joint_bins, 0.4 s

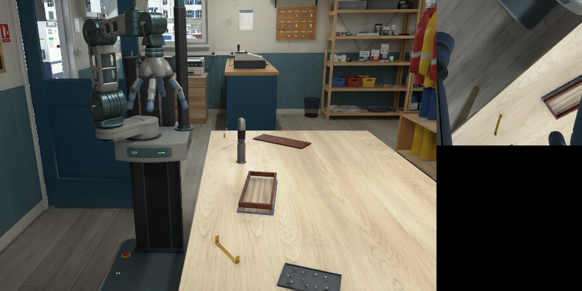R joints 37 -88 -8 100 -4 88 -35, 366 124 1131, 0 0 -100, 0 100 0, 160, tips 0 -93 158, 124 0 138, 0 93 158, -124 0 138. Torso joints 589. Base. Camera 1613 353 1374, -95 -2 -30, -2 100 -1

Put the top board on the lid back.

128 128 128 128 128 128 128 255 128 128 128 128 128 128 128 128 128 128 128 128 128 43 128 128
